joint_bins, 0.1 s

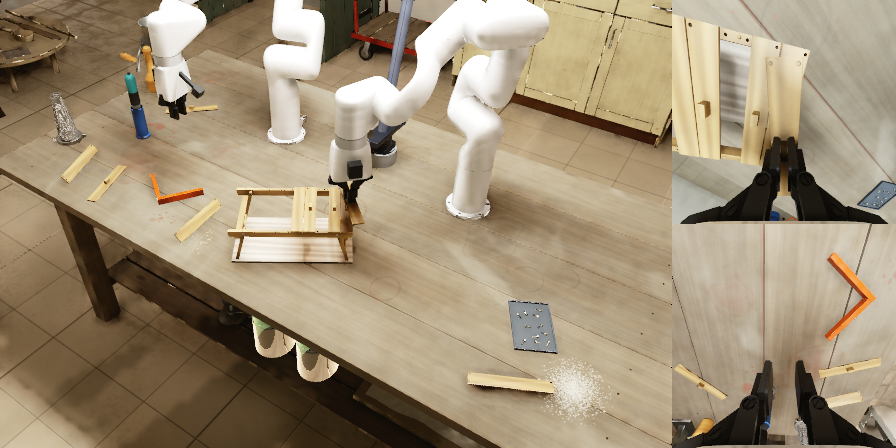R joints 20 -31 -42 143 -23 63 -100, 370 -480 200, 0 0 -100, 100 7 0, 24. L joints 32 -13 -2 139 -1 54 -102, 389 137 177, -1 1 -100, -73 69 1, 7. Camera 1419 793 1126, -63 -42 -65, -56 83 0

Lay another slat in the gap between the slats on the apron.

128 128 128 128 128 128 128 69 131 138 130 119 128 126 123 0
